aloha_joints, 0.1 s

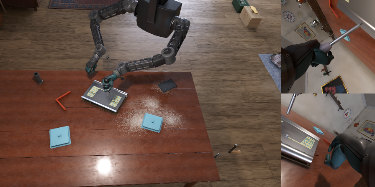R joints 44 57 -67 107 2 -48 77, 619 -261 95, 42 0 -91, 91 0 42, 3, tips 17 34 106, 18 60 108, 6 44 74, -10 40 66. L joints 82 11 -106 69 -9 -53 19, 774 20 235, 86 51 -6, -51 86 6, 0, tips 36 -63 103, 20 -35 70, 5 -33 70, -9 -31 65. Torso joints 403. Base. Camera 1478 577 1419, -55 -23 -80, -49 87 8
[1.434, 0.188, -1.851, 1.201, -0.163, -0.930, 0.337, 0.00, 0.036, -0.063, 0.103, 0.020, -0.035, 0.070, 0.005, -0.033, 0.070, -0.009, -0.031, 0.065, 0.767, 1.003, -1.178, 1.861, 0.027, -0.830, 1.345, 0.03, 0.017, 0.034, 0.106, 0.018, 0.060, 0.108, 0.006, 0.044, 0.074, -0.010, 0.040, 0.066, 0.403, 0.000, 0.000, 0.000]

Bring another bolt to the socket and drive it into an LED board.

[1.435, 0.194, -1.848, 1.207, -0.166, -0.922, 0.344, 0.00, 0.035, -0.064, 0.102, 0.022, -0.044, 0.057, 0.005, -0.047, 0.060, -0.011, -0.043, 0.052, 0.767, 1.000, -1.178, 1.859, 0.026, -0.832, 1.345, 0.03, 0.018, 0.034, 0.107, 0.019, 0.060, 0.108, 0.006, 0.044, 0.073, -0.010, 0.040, 0.066, 0.403, 0.000, 0.000, -0.089]
